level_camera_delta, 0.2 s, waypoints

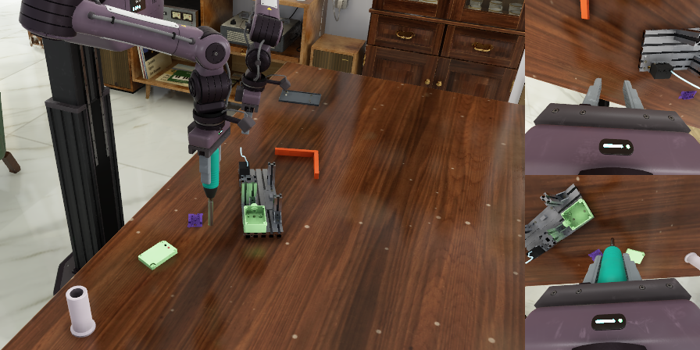R -86 661 1025, 0 100 0, -35 0 -94, 36. L -14 747 1413, -13 99 -1, -4 -2 -100, 39. Base. Camera 873, 2 54 84, 100 -4 0

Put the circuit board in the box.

R497500500500502500490 L460509472500492503500 B500500500
